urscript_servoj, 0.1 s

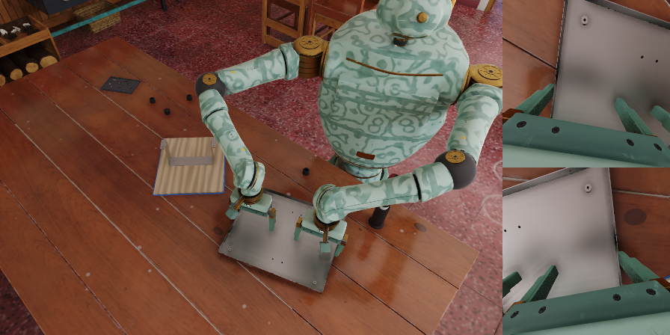R joints 95 55 -105 102 -119 82 29, 498 -282 31, 0 6 -100, -7 -100 -6, 110. L joints 96 -6 -108 65 -109 82 44, 513 -82 31, -1 -6 -100, -7 -100 6, 110. Torso joints 247. Base. Camera 1096 -74 972, -63 -23 -74, -33 94 -1
servoj([1.6663, 0.9519, -1.8240, 1.7741, -2.0809, 1.4270, 0.5077]) # right
rq_move(0) # right
servoj([1.6826, -0.1076, -1.8832, 1.1285, -1.9094, 1.4319, 0.7615]) # left
rq_move(0) # left
set_torso([0.247])
set_base([0.000, 0.000, 0.0000])

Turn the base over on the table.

servoj([1.6530, 0.9467, -1.8072, 1.7758, -2.0563, 1.4035, 0.5083]) # right
servoj([1.6707, -0.1073, -1.8652, 1.1357, -1.9077, 1.4039, 0.7782]) # left
set_base([0.000, 0.000, -0.0001])
